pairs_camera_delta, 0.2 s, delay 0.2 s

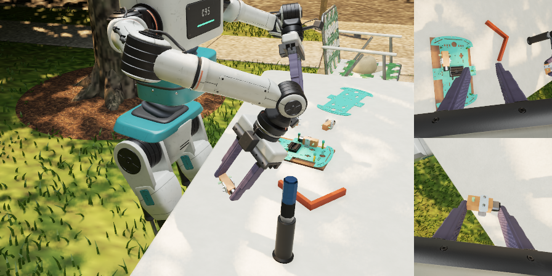R 50 109 941, -46 73 50, 48 68 -55, 62. L 280 -143 1217, 5 98 -18, -39 -15 -91, 50. Base. Camera 658, -1 -88 -47

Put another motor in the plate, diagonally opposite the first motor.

R: position x=+36 y=-66 z=+42 rotation rx=+22.0 ry=+3.4 rz=-10.6 grip=-10 | L: position x=-34 y=-29 z=-23 rotation rx=-14.7 ry=-8.4 rz=+21.4 | base forward=+0 left=+0 turn_left=+0.0
